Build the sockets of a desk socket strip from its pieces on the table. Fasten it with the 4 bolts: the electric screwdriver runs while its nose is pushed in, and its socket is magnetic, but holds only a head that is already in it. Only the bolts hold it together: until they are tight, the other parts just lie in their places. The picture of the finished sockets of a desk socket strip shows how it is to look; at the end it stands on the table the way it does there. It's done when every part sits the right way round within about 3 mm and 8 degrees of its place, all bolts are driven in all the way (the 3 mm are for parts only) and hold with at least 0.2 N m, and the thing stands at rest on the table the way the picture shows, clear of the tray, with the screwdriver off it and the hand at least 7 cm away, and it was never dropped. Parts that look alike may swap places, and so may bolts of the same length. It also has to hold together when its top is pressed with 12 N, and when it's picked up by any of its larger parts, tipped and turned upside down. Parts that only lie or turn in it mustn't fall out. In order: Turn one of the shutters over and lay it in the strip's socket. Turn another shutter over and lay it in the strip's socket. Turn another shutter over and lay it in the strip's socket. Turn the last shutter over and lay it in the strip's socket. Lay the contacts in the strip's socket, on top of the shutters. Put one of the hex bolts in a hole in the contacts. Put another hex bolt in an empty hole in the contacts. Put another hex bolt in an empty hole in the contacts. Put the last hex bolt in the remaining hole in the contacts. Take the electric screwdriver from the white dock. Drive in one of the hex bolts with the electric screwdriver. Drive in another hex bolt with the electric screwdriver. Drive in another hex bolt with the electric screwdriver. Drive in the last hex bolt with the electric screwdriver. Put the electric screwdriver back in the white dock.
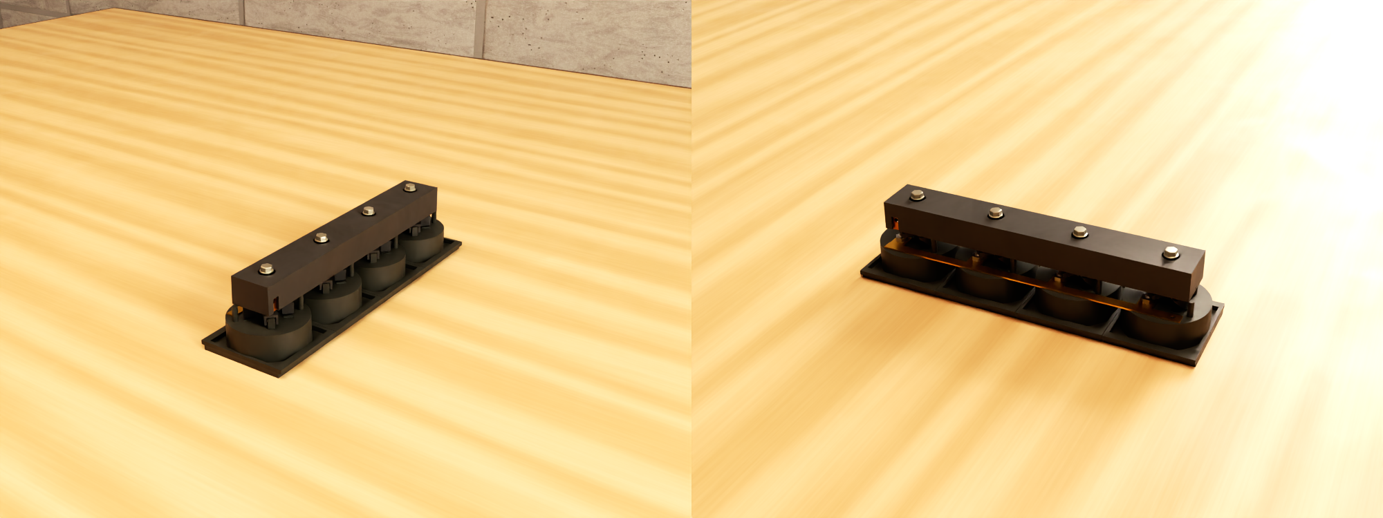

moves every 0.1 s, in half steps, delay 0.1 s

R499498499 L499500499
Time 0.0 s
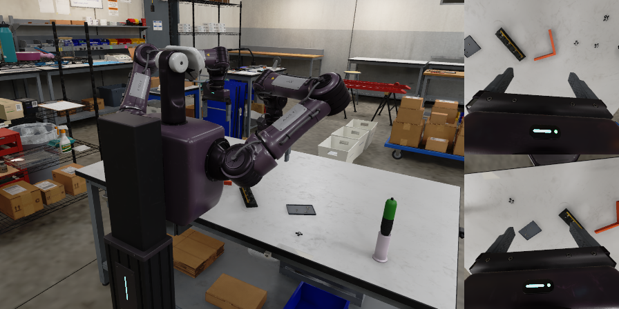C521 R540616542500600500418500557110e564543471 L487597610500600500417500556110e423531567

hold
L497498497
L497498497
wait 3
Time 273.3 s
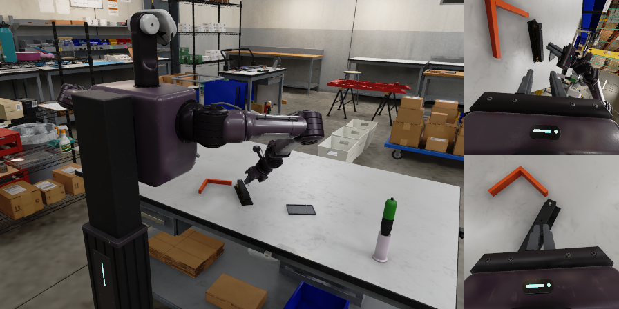C521 R522667595456573552577501564006e558573494 L466642599585550486550413493032e341572590

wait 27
R496498501
R491500505
R484502515
R476504525
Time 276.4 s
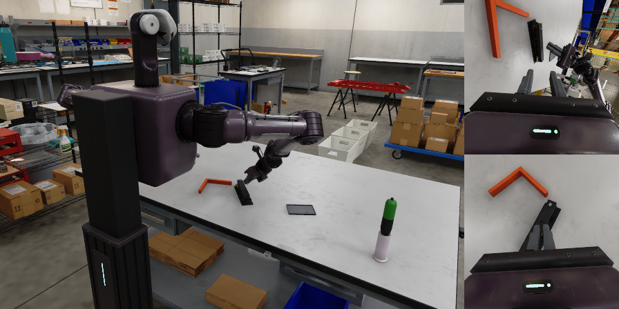C521 R521667596456573552577501564006e557574496 L466642599585550486550413493032e341572590

R478506526
R479508522
R485508514
R493504504
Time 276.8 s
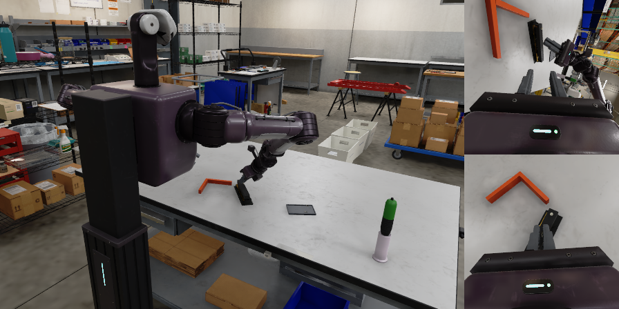C521 R516669601456573552577501564006e556576501 L466642599585550486550413493032e341572590

R499502501
R501502501
hold
R497500497
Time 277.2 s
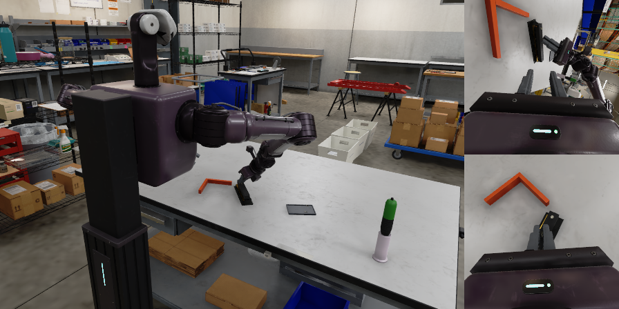C521 R515670603456573552577501564006e555577502 L466642599585550486550413493032e341572590

hold
R501500499
R500502500
hold
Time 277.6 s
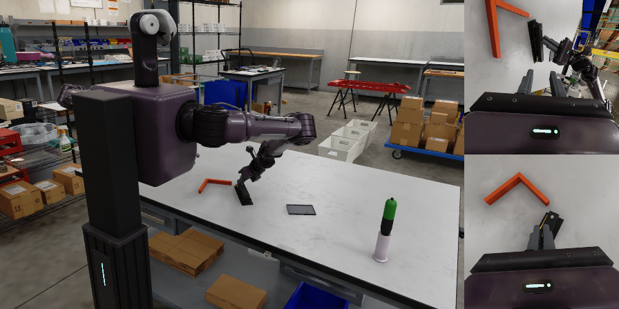C521 R515670603456573552577501564006e555577503 L466642599585550486550413493032e341572590

R497502500
R496502501
R496500501505500506500
R497500500516500515500
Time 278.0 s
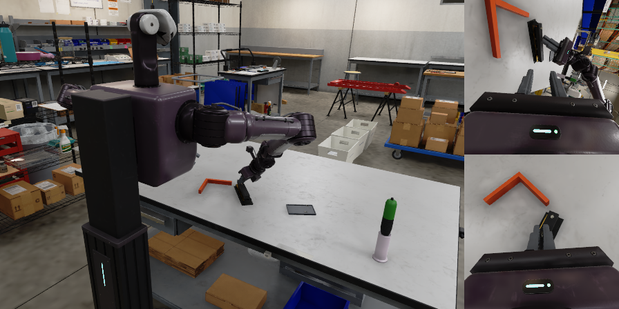C521 R515670603456573552577501564006e555577503 L466642599585550486550413493032e341572590

R500500497523500519500
R502498496525500521500
R502498496523500519500
R502498496523500519500
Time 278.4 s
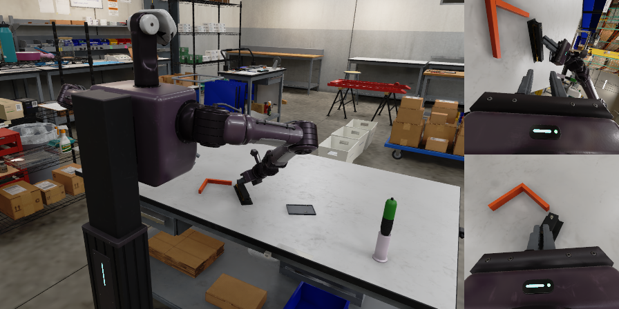C521 R515670603447559561577502564006e556583497 L466642599585550486550413493032e341572590

R500498494525500521500
R502500493525500521500
R503500494516500515500
R502500496
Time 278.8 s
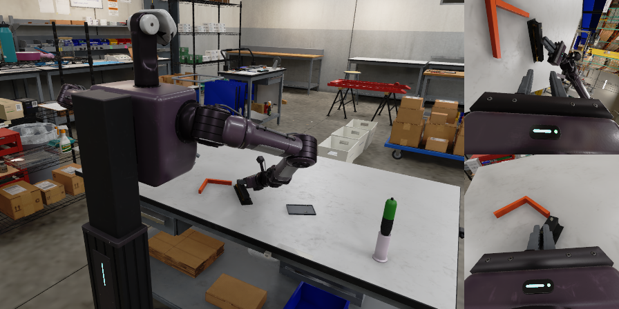C521 R516670602440538570576502564006e555593492 L466642599585550486550414493032e341572590

hold
hold
hold
hold
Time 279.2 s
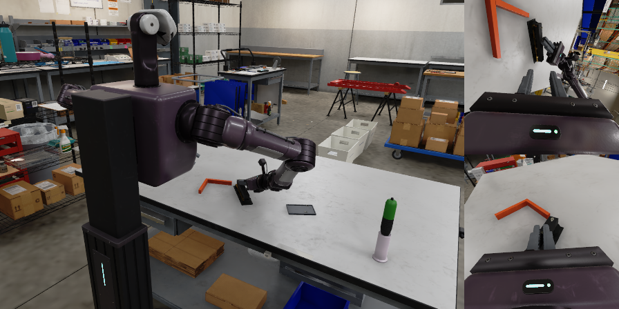C521 R516670602439535571576502565006e554594491 L466642599585550486550413493032e341572590

hold
hold
hold
hold
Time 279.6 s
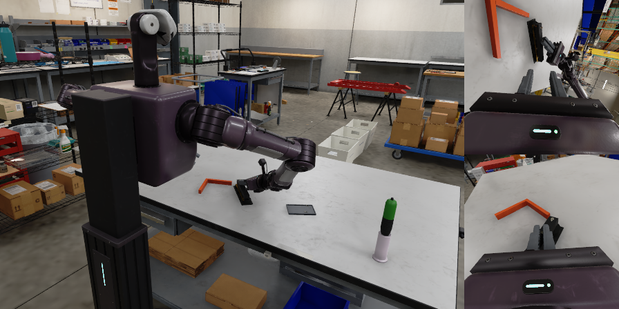C521 R516670602439535571576502565006e554594491 L466642599585550486550413493032e341572590

hold
hold
hold
hold
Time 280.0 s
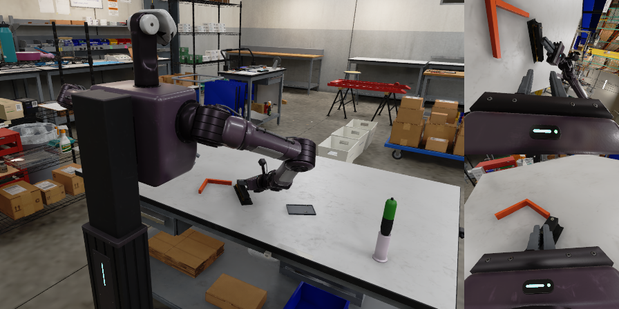C521 R516670602439535571576502565006e554594491 L466642599585550486550413493032e341572590

hold
hold
hold
hold
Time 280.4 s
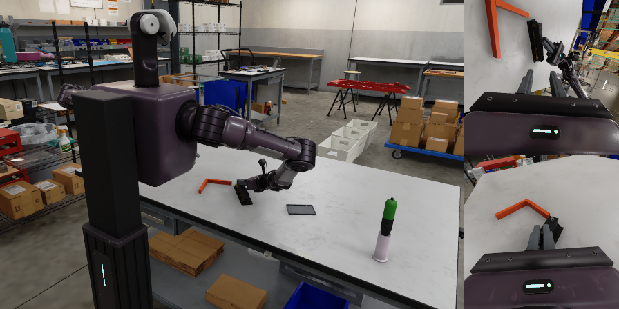C521 R516670602439535571576502565006e554594491 L466642599585550486550413493032e341572590

hold
hold
hold
hold
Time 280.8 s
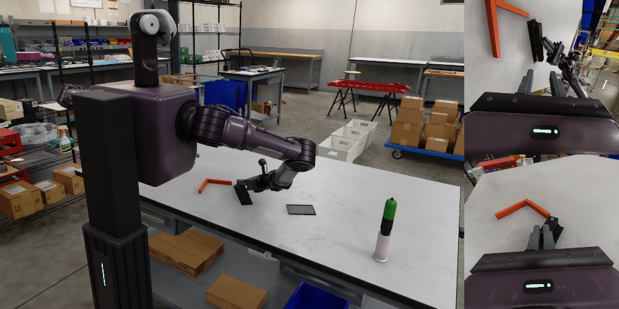C521 R516670602439535571576502565006e554594491 L466642599585550486550413493032e341572590

hold
hold
hold
hold
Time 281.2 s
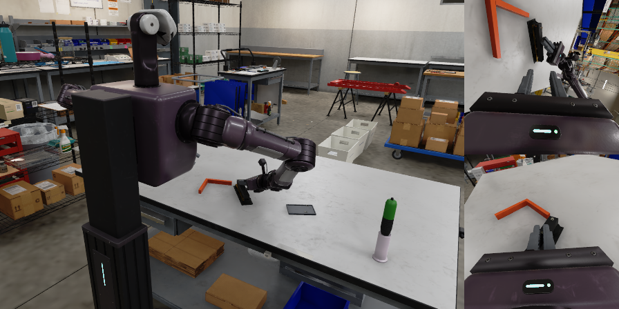C521 R516670602439535571576502565006e554594491 L466642599585550486550413493032e341572590

hold
hold
hold
hold
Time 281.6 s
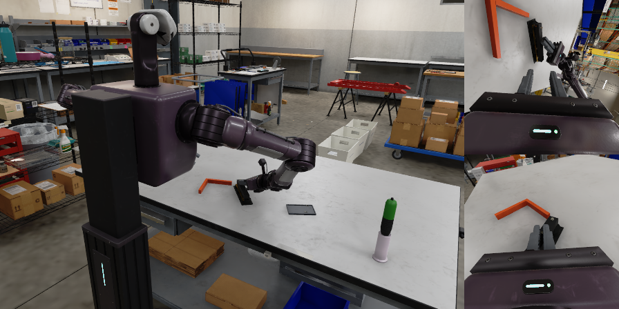C521 R516670602439535571576502565006e554594491 L466642599585550486550413493032e341572590

R500498497501500501514
R500498497501500501508
hold
R500498497
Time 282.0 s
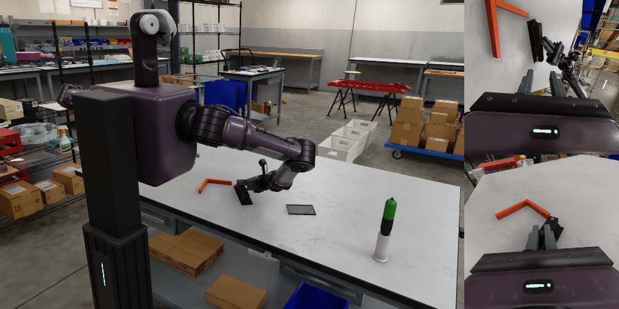C521 R516670602439534571576503565017e554595491 L466642599585550486550413493032e341572590

hold
hold
hold
R503492494
R505486490
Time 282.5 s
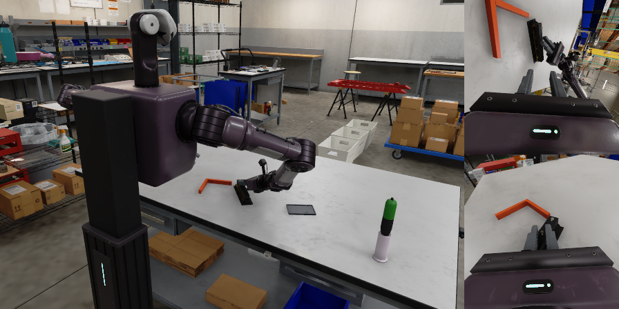C521 R516670601439534571576503565014e554595491 L466642599585550486550413493032e341572590

R512476483499500499500
R519468477496500496486
R537458469491500490500
R551452461485498484500
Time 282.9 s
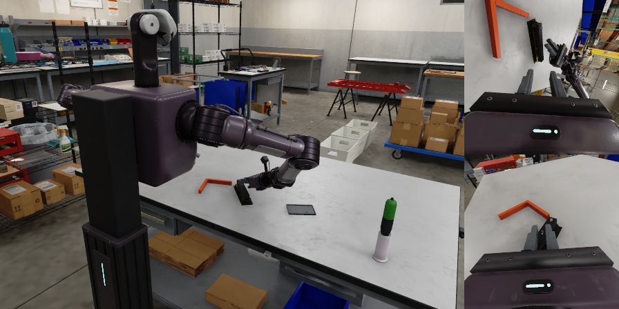C521 R519665599440536571577502564014e557590487 L466642599585550486550413493032e341572590

R568454453478498476500e521418470
R579460444470498470500
R589470440466496466500
R593480436463496466500
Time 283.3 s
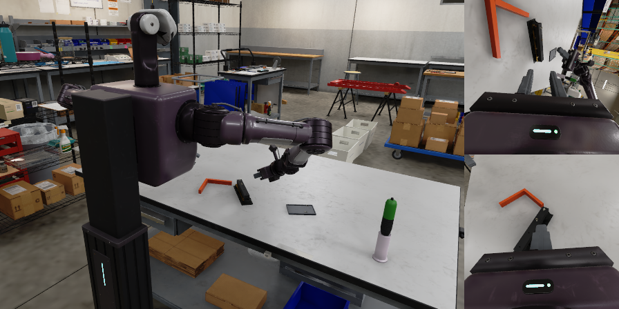C521 R533656589447557563576500565000e561573479 L466642599585550486550413493032e341572590

R595492434462496464500
R595502432460494463500e496456520
R593514433460494463500e496476528
R595524434460496463500e494490538
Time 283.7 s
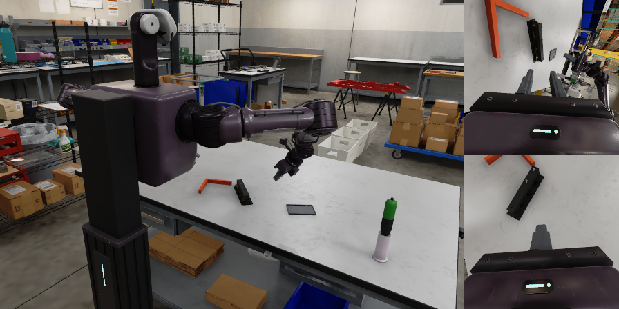C521 R556654573467586539574498568000e561560479 L466642599585550486550413493032e341572590

R593536433462496465500e494500546
R589540434463494466500
R576550441467496470500e492518551
R560556453474496478500
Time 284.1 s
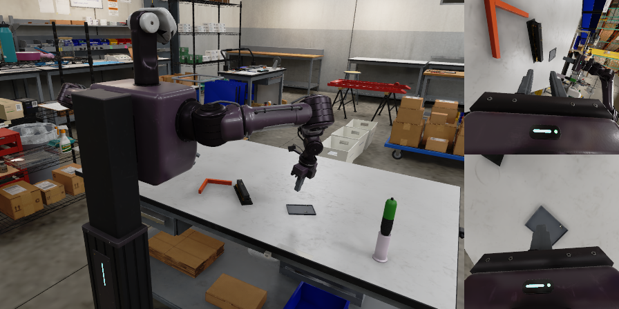C521 R576663559490599512571498571000e560561487 L466642599585550486550414493032e341571590

R539552469481498485500
R520546484489498491500
R509534492496500496500
R502522496
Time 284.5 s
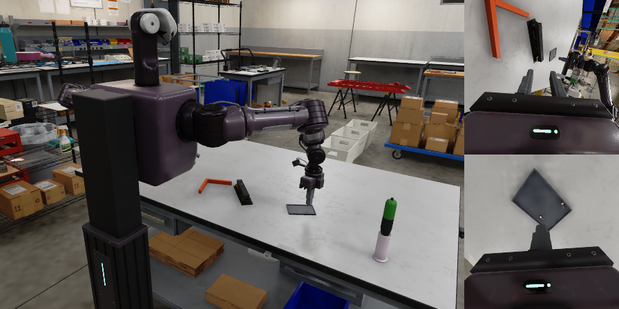C521 R584673553499600501570501572000e559565493 L466642599585550486550414493032e341571590

hold
R499502499
hold
hold
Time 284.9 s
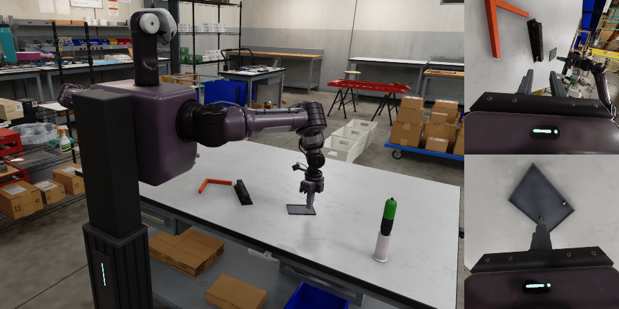C521 R584676553499600500570500572000e559566494 L466642599585550486550414493032e341571590

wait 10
R500502497
R500506497
R499510496
R499516496499498499500
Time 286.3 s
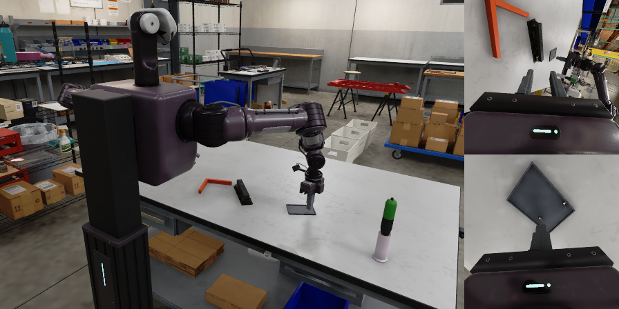C521 R584677553499600500570500571000e558567494 L466642599585550486550414493032e341571590

R500518497
R499516499
R497510500
R496506501
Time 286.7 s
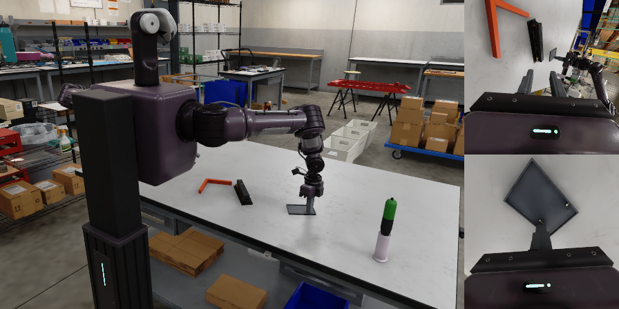C521 R584681553500600500569500572000e558569496 L466642599585550486550414493032e341571590

R494502503
R493498504
R490498507
R488498508
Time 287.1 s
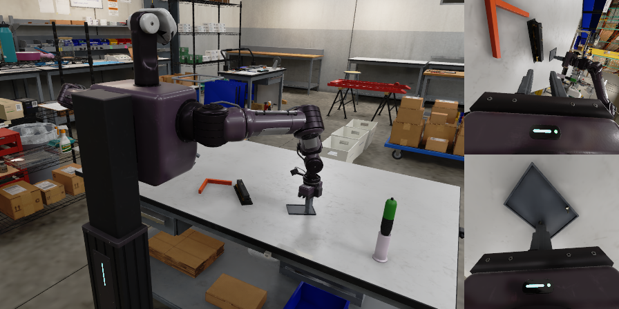C521 R583681554500600500569500572000e558569497 L466642599585550486550414493032e341571590

R488498508
R487498509
R487498509
R490498507
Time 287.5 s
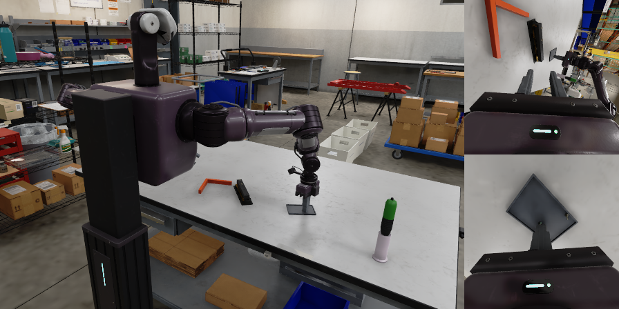C521 R581681556500600500569500572000e557570498 L466642599585550486550414493032e341571590

R493498504
R494498503
hold
R499494496
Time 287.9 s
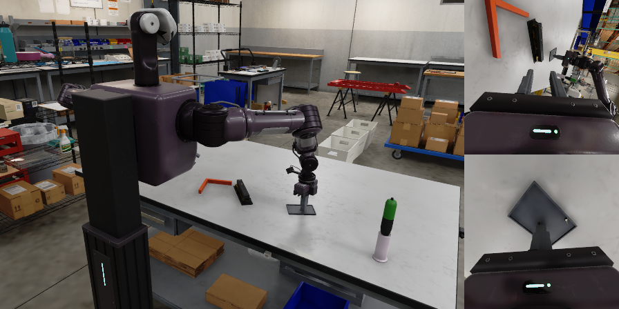C521 R580681557500600500569500572000e557570499 L466642599585550486550414493032e341571590

R500490494
R502486496
R499486499500500500524
R494488503
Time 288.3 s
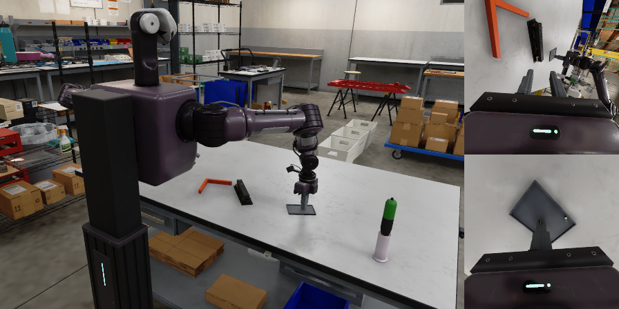C521 R580679557500600500569500572000e557568498 L466642599585550486550414493032e341571590

R491490508
R485486514
R485486514
R487488509
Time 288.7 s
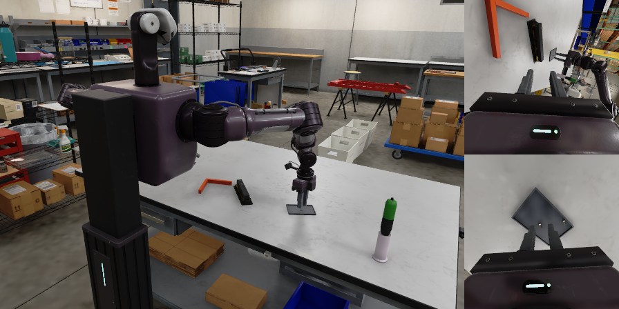C521 R578677560500600500569500572024e557567499 L466642599585550486550414493032e341571590

R491492505
R496496501
hold
hold
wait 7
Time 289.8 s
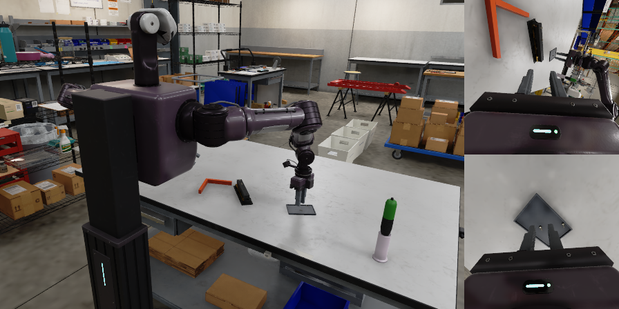C521 R576676561500600500569500572024e557567500 L466642599585550486550413493032e341571590

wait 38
R499496496503494500500
R497492494503484500500
R497492494500474500500
R497494494500466500500
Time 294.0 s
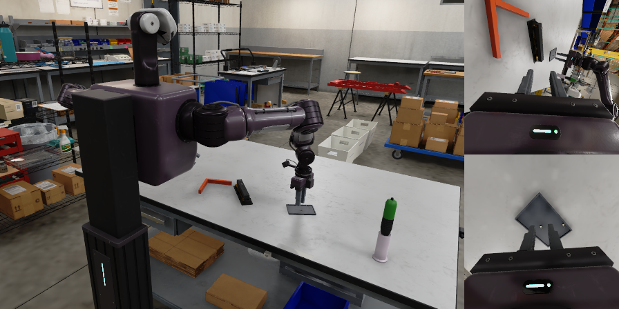C521 R576675560500600501563500578024e557566498 L466642599585550486550414493032e341571590

R495500494500472500500
R496506496500486500500
hold
hold
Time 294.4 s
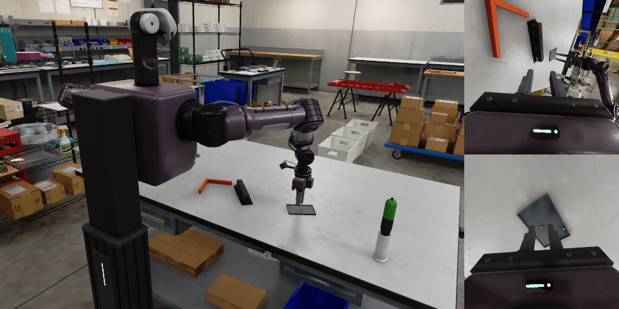C521 R575675560500600500549500587024e557565499 L466642599585550486550413493032e341571590

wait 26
R500500497500500500486
R500502497
R499506499
R499508499
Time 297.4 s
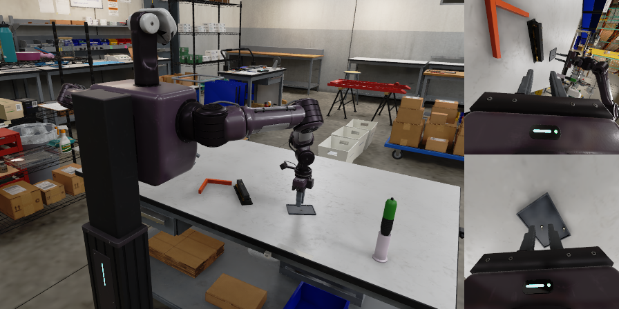C521 R576676560500600500550500587024e557565499 L466642599585550486550414493032e341571590

R499508499
R499506499
R499506499
R499508499
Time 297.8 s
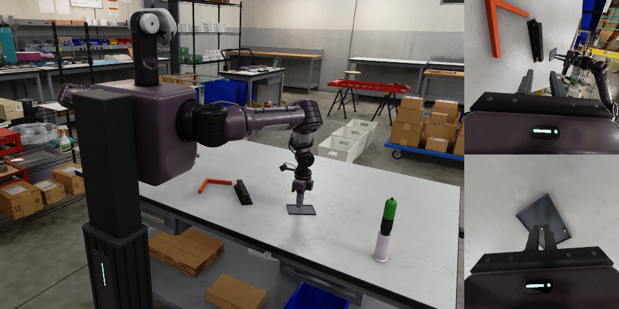C521 R575678560500600500550500587010e557566499 L466642599585550486550414493032e341571590

R500508497
R500508497500502500500
R499508499
R499508499
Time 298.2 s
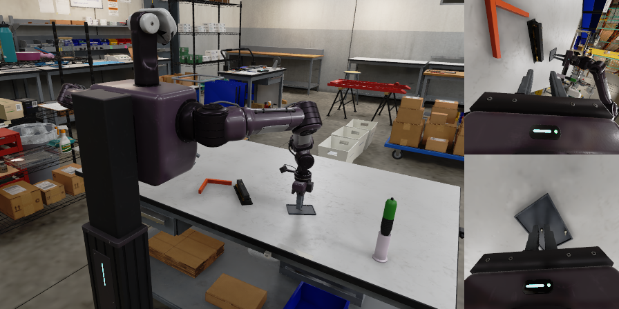C521 R576680560500600500550500587010e556568500 L466642599585550486550414493032e341571590

R499508499
R499506499
R499504499
R499504499
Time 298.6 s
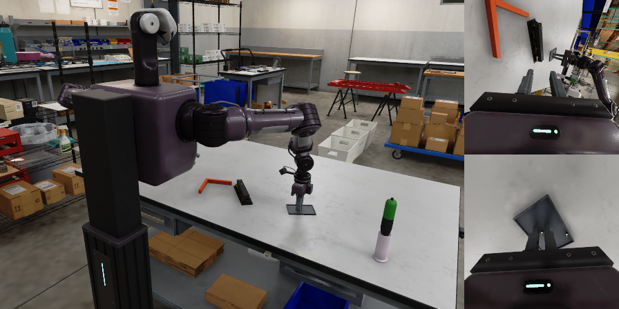C521 R575682560500600500550500586010e556569501 L466642599585550486550414493032e341571590

hold
R500502497
R500504497
R500506497
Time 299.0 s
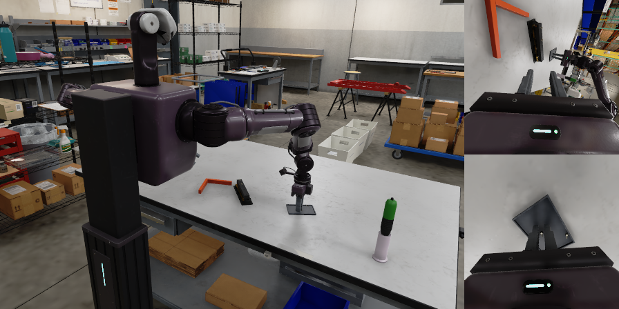C521 R575682560500600500550500586010e556569501 L466642599585550486550413493032e341571590

R500500497
hold
hold
hold
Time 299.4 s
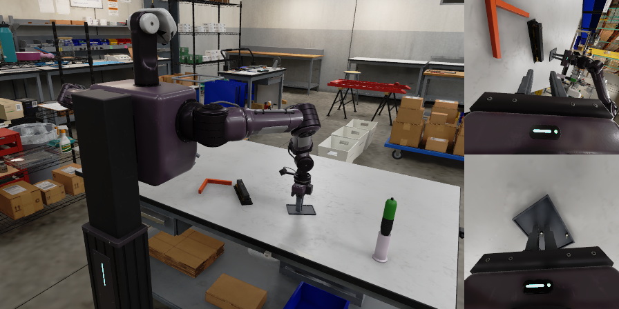C521 R576682560500600500550500586010e556569501 L466642599585550486550413493032e341571590

hold
hold
hold
hold
R500500497500500500490
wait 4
R499496499
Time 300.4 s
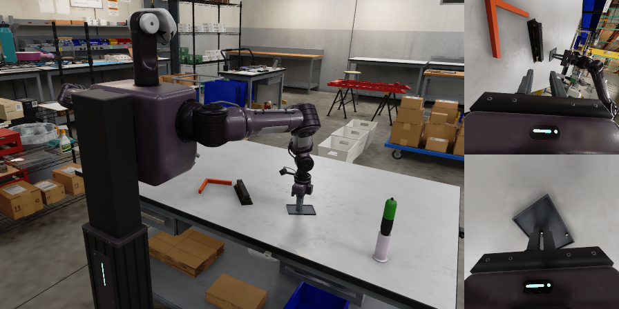C521 R576682560500600500550500586006e556569501 L466642599585550486550413493032e341571590

R499492496
R500484497
R499476499
R499474499
